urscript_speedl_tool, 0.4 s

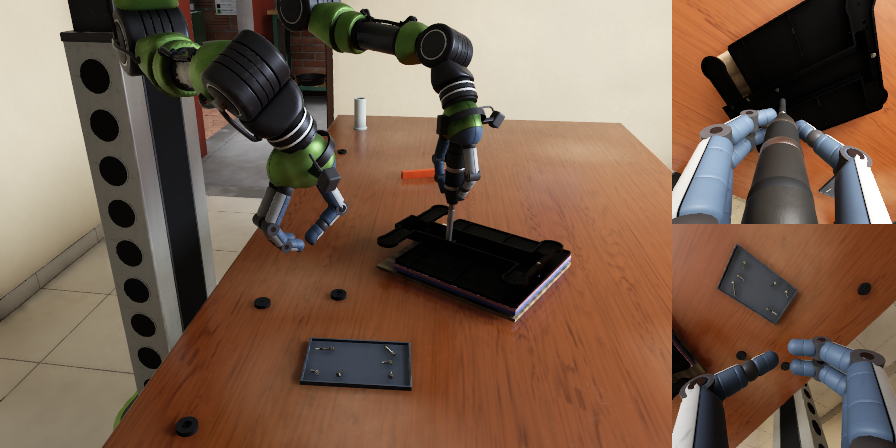R -50 339 657, -3 100 -4, -83 -5 -56, 9, tips 0 -14 130, 12 13 131, -12 13 131. L 204 363 916, 0 100 2, 32 2 -95, 20, tips 0 19 145, 12 -17 146, -12 -20 146. Base. Camera 511, -1 42 91, 100 2 0

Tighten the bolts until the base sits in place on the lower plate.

speedl(in_tool([0.000, 0.000, 0.000, 0.00, 0.00, 0.00]), a=5) # right
rq_move(236) # right
set_thumb([0.000, 0.000, 0.000]) # right
set_index([0.000, 0.000, 0.000]) # right
set_middle([0.000, 0.000, 0.000]) # right
speedl(in_tool([0.000, -0.002, 0.025, 0.00, 0.00, 0.00]), a=5) # left
rq_move(245) # left
set_thumb([0.000, 0.000, 0.000]) # left
set_index([0.000, 0.000, 0.000]) # left
set_middle([0.000, 0.000, 0.000]) # left
set_base([0.000, 0.000, 0.000])
